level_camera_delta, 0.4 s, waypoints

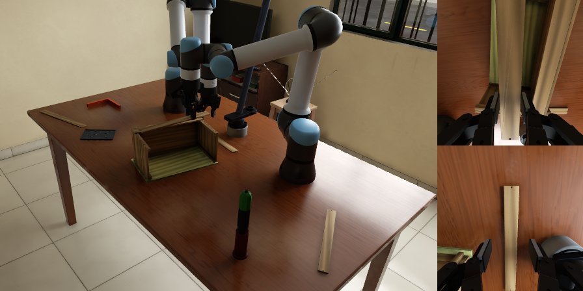R -19 776 1670, 0 100 1, 80 -1 60, 56. L -84 651 1414, 1 100 -1, -59 1 81, 30. Camera 1638, 2 49 87, 100 -4 0

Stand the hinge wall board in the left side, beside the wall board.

R499528503499501500499 L484521533501511501491
